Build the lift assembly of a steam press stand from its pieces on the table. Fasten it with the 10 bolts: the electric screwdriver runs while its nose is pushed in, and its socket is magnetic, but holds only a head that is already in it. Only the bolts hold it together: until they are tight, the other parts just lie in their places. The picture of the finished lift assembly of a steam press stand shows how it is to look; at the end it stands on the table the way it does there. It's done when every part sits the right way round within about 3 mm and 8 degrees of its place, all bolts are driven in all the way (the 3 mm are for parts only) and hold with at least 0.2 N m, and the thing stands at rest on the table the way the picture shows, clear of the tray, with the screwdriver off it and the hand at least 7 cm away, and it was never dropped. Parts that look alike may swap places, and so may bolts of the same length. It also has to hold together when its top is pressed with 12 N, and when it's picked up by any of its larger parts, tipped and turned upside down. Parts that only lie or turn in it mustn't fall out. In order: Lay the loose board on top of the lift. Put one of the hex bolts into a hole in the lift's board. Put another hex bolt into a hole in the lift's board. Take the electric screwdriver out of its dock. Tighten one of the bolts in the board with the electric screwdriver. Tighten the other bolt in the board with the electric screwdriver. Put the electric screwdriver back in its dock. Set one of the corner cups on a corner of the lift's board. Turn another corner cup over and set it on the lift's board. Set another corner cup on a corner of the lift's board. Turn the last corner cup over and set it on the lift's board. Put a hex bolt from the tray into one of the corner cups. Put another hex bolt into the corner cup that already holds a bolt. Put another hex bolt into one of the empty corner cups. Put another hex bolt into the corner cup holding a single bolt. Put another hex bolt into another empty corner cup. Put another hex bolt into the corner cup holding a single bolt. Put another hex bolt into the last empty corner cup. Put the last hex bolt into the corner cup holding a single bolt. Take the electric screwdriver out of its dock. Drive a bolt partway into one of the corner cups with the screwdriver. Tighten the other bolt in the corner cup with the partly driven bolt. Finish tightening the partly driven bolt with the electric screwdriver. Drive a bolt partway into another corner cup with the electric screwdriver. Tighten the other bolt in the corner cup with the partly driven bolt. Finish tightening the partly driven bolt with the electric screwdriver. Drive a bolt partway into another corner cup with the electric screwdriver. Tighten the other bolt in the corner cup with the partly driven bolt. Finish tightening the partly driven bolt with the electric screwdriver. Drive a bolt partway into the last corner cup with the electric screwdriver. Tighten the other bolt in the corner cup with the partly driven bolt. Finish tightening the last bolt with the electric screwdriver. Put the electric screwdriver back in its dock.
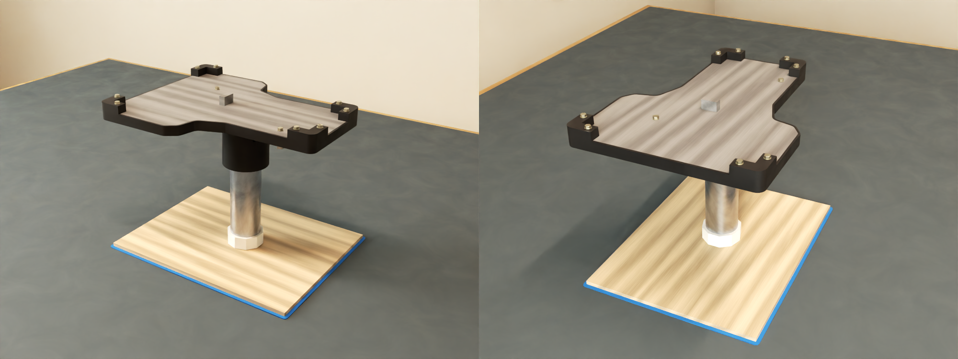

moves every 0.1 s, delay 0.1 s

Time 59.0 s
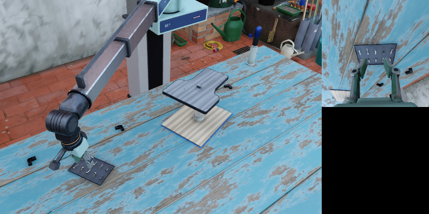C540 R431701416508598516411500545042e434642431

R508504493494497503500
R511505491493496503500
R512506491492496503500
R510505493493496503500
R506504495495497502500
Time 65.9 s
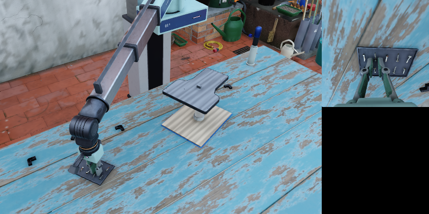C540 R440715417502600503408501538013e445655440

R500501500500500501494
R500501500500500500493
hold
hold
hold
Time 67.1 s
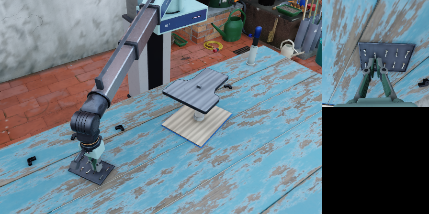C540 R441711420502600503408501538006e447651442

R506492512
R502497505
hold
hold
hold
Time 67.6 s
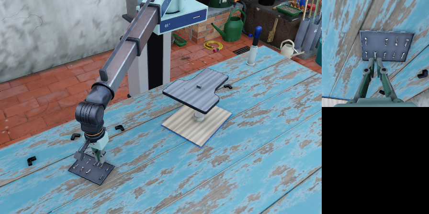C540 R444707425502600503408501538006e450647447

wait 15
R501500500
R501499501
R504496504499502499500
R508493508498504497500
R515488513497507494500
R522483517497509490500
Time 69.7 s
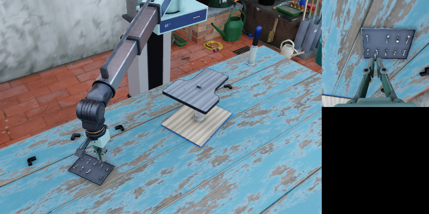C540 R446705427504600501409503541006e450646449

R528478522497512488500
R532474526496514486500
R535473528496515485500
R537473527497515483500
R537472527498515483500
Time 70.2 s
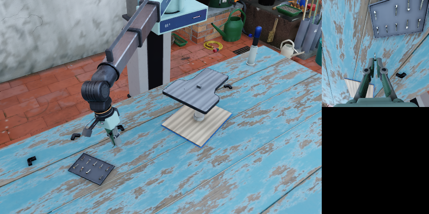C540 R460695437523597492422523558006e453638464

R537470527499514483500
R537470529499514483500
R538473530500513482500
R537474530501513481500
R536473528502512481500
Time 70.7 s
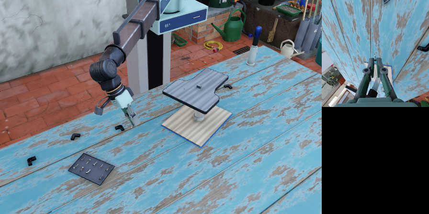C540 R477681450546587483446542573006e458631482

R536471527502512481500
R536470527503511481500
R536471529503510481500
R535473530504510480500
R533476528505509480500
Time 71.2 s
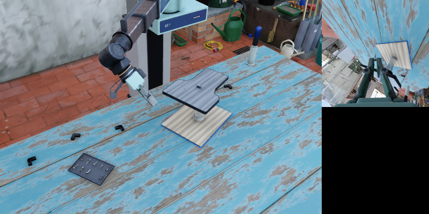C540 R493668463566572476474551582006e463627499

R530480525507508480500
R525485521508508481500
R521489517509508481500
R518492515509507481500
R516495513510506481500
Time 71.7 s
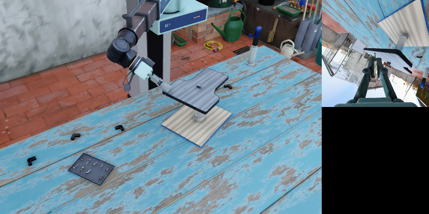C540 R506660473581552473501545589006e467629512

R516497513510506481500
R515497513511506482500
R515497514511505482500
R515497514511504482500
R516497513511504482500
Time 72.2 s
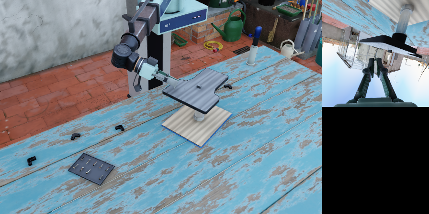C540 R513659479591531472520526594006e468637519

R516497512511503482500
R514499510511502484500
R511503508509502486500
R507507506507501490500
R505511505504501494500
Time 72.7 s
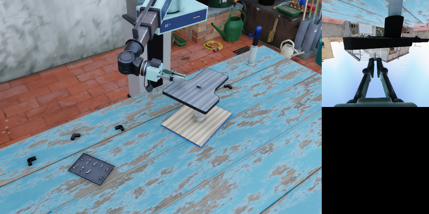C540 R519658484595512471528504596006e472646524

R503511503502500497500
R501510502
R500507501
hold
hold
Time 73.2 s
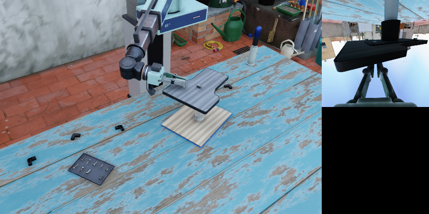C540 R520663485595508471529500596006e473652525

hold
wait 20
R501501500
R501502499
R501502499
R500503499
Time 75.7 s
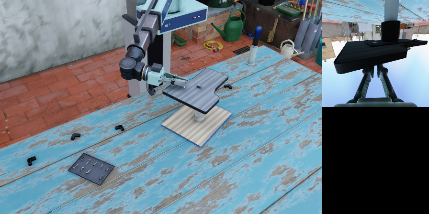C540 R520663485595509471529500596006e473652525

R500503500
R499503500
R500502500
R500502500
R500503500
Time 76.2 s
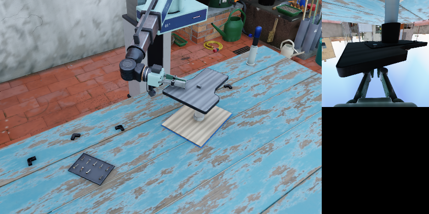C540 R520664485595509471529500596006e473653525

hold
hold
R500501500
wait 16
R500501500
hold
R500502500
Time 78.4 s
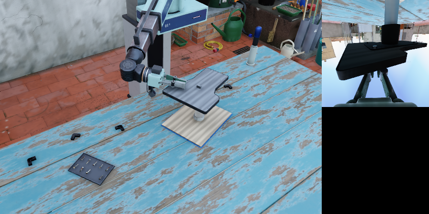C540 R520665485595509471529500596006e473654525

R500502500
R500503500
R501503500
R501503500
R500503500
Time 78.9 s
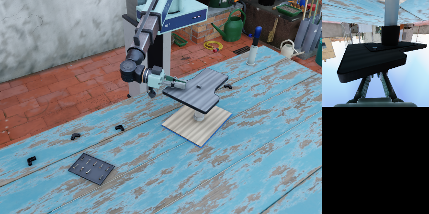C540 R520666485595509471529500596006e473655525

R500503500
R501502500
R501501500
hold
hold
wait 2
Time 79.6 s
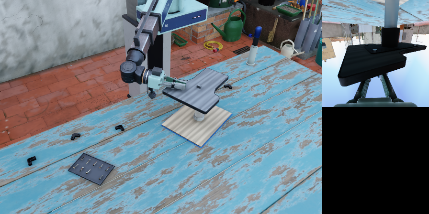C540 R520667485595509471529500596006e473656525

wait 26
R501500500500500500515
R501500500500500500506
hold
hold
hold
hold
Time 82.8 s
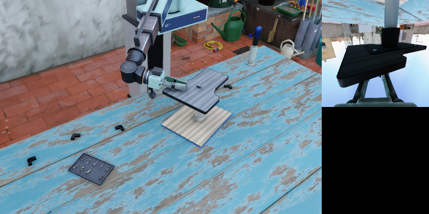C540 R521667485595509471529500596012e473656525

hold
hold
R499499500
R498497500
R496495500
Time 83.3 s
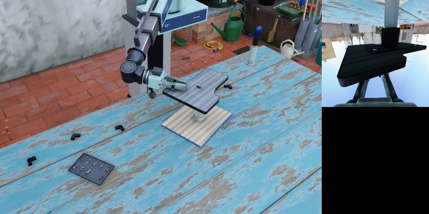C540 R521667485595509471529500596012e473656525

R494492501
R491489500499500501500
R488486498498500503500
R484486493496500506500
R478489487493500510500
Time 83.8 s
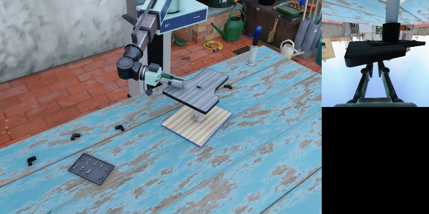C540 R517663485595511471529502596012e470652525

R473494481490499514500
R470497477488499517500
R468500475488498518500
R467501475488498519500
R466503475489497519500
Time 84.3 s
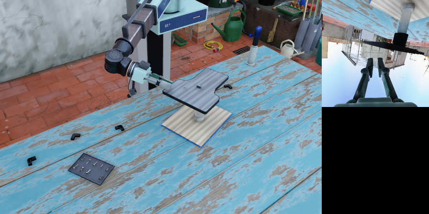C540 R504660476591528470524524594012e462642518

R465505475490496520500
R465509475490495520500
R465513474491495521500
R465518474492494521500
R464520473493493521500
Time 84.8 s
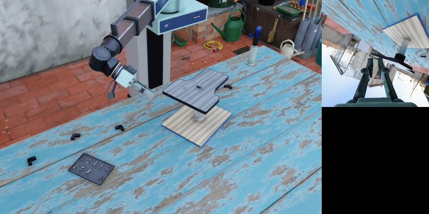C540 R488664464581551470506544590012e452634506

R463522473494491520500
R464523472494490520500
R466524472495490520500
R467525472496489520500
R467524473496489520500
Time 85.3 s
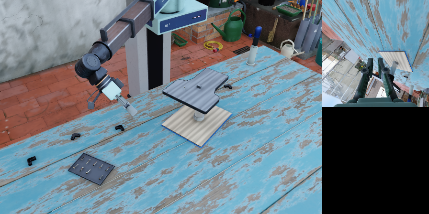C540 R472674452565571475478550584012e444632491

R465523473497488519500
R464521474498487519500
R464521475499486519500
R465521475499486519500
R465522474499486518500
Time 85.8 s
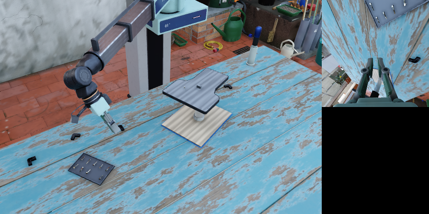C540 R456685440546587483447542574012e439633474

R464523473500485517500
R464523472501485517500
R464523472502485517500
R464522474503484517500
R465521477504484516500
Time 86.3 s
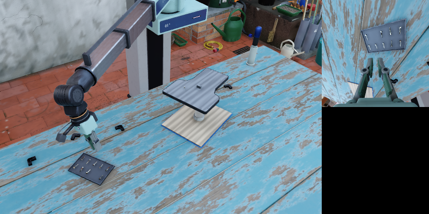C540 R439696427523597492422523558012e435638457

R467518479504485515500
R472516482504487513500
R478513485503490510500
R485510490502493507500
R491505494501496504500
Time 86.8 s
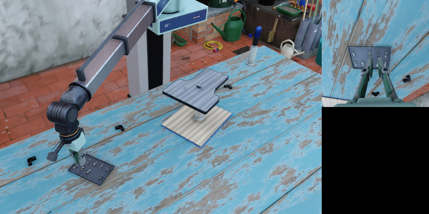C540 R426703419504600501409503541012e432644442

hold
hold
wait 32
R500501501
R501504503
R503508506
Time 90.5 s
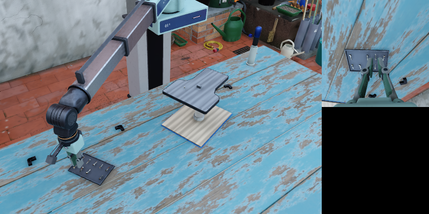C540 R424704418502600502408501539012e432645440

R505513509500501500500
R506516511500502500500
R506517510
R505516508501502500500
R503514506
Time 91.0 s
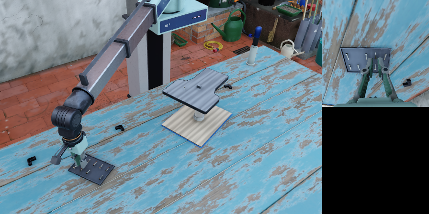C540 R426710422502600502409501541012e433650444

R501511504
R499507502
R499505501
hold
hold
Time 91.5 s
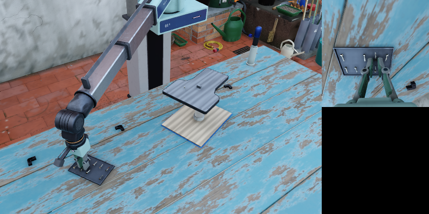C540 R427715423502600503409501542012e434654445

hold
hold
hold
hold
hold
hold
hold
hold
R500501500
hold
hold
hold
hold
hold
hold
hold
hold
hold
hold
hold
hold
R500501500
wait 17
R500501500500500500494
R500501500500500500494
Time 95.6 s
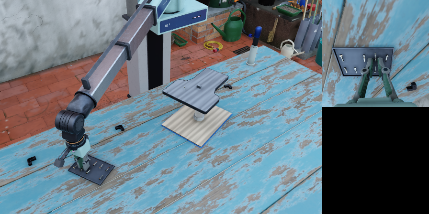C540 R427715423502600503409501542012e434655445

R500501500500500500494
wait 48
R500500500
R501498501
R503492504
R506485508
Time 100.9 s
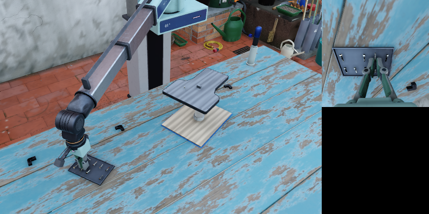C540 R427715424502600503409501542006e434654446

R511480513
R514481515
R512486512
R507492508
hold
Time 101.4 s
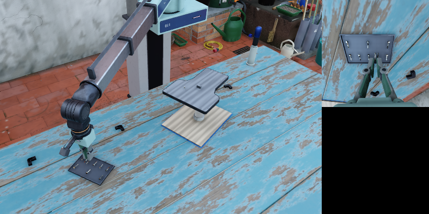C540 R432707429502600502409501542006e439648451

R501499501
hold
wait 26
R501500501500499500500
R504497503500497501500
R509492506501495503500
